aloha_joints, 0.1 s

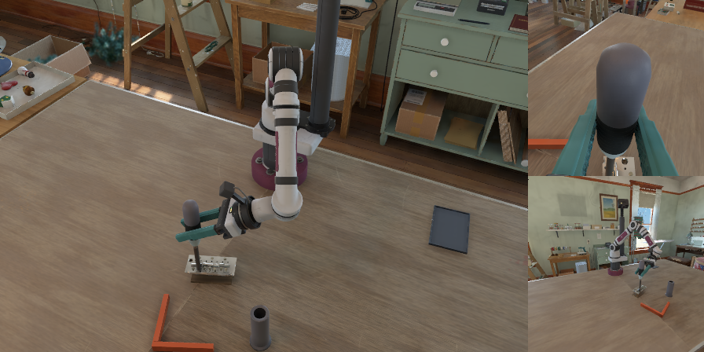R joints -27 43 99 -95 89 -66, 455 -15 946, 31 -85 -42, -94 -35 -1, 34. Camera 989 458 1718, -66 -34 -67, -45 89 -1
[-0.467, 0.747, 1.721, -1.658, 1.546, -1.153, 0.43]

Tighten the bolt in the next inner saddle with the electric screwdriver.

[-0.466, 0.730, 1.721, -1.647, 1.549, -1.164, 0.00]
